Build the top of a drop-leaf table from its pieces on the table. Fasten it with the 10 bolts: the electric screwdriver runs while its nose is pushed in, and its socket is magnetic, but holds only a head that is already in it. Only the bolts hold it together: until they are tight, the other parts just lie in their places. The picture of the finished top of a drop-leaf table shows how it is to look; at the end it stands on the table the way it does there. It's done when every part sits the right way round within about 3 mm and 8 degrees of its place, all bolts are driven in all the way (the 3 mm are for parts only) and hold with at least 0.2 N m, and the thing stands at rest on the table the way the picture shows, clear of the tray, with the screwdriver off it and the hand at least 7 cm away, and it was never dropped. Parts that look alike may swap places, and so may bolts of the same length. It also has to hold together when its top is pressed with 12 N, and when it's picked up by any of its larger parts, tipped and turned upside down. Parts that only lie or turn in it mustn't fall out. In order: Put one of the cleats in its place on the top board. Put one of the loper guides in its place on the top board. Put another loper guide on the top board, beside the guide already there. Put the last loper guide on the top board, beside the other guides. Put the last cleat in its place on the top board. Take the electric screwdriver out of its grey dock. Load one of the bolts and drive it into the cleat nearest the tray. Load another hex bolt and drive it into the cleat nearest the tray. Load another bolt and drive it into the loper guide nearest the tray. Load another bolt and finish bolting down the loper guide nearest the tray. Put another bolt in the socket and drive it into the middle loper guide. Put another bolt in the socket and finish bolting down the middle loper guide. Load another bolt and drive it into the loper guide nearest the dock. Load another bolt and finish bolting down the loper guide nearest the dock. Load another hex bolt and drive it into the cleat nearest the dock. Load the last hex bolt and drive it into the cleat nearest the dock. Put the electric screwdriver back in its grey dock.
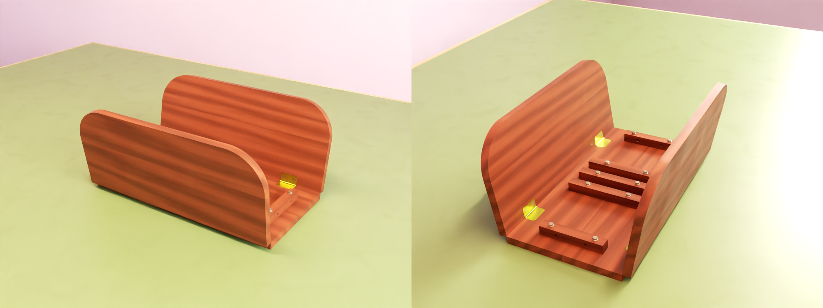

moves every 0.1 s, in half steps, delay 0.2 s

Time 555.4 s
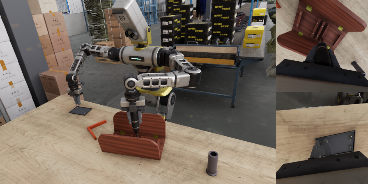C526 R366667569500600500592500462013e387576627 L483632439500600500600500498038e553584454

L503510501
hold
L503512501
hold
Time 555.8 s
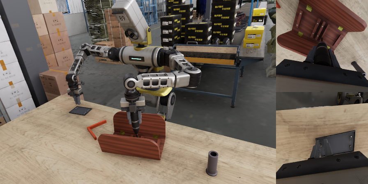C526 R366667569500600500592500462013e387576627 L483632439500600500600500498038e553584454

hold
hold
hold
hold
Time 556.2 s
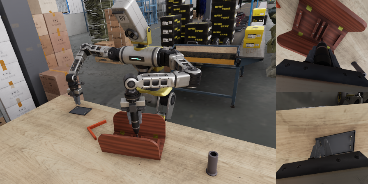C526 R366667569500600500592500462013e387576627 L483632439500600500600500498038e553585454

hold
L500512500
hold
hold
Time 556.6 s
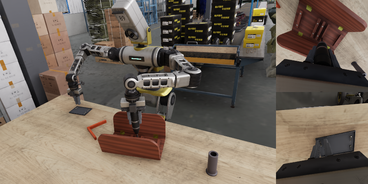C526 R366667569500600500592500462013e387576627 L483632439500600500600500498038e553585454

hold
hold
hold
hold
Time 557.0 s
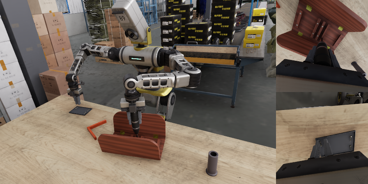C526 R366667569500600500592500462013e387576627 L483632439500600500600500498038e553585454

hold
hold
hold
hold
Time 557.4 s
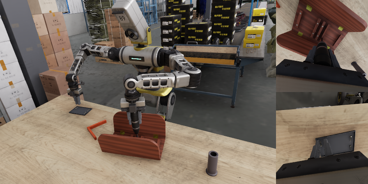C526 R366667569500600500592500462013e387576627 L483632439500600500600500498038e553585454

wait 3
L503512501
hold
hold
R498504496
R496512491
R494518485500502500500
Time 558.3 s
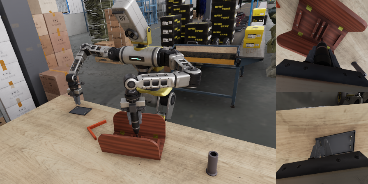C526 R366667569500600500592500462013e387576627 L483632439500600500600500498038e553585454

R495520483
R497520486
R497518493
R499514498
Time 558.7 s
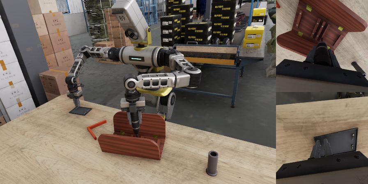C526 R365671565500600500592499461013e386580625 L483632439500600500600500498038e553585454

R500508500
hold
R504504498
R506504498
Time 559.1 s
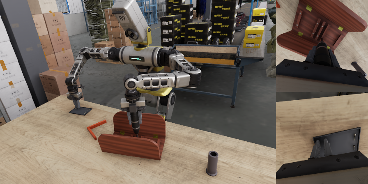C526 R365673565500600500592500461013e385583624 L483632439500600500600500498038e553585454

R507504497
R506504498
hold
R504502500
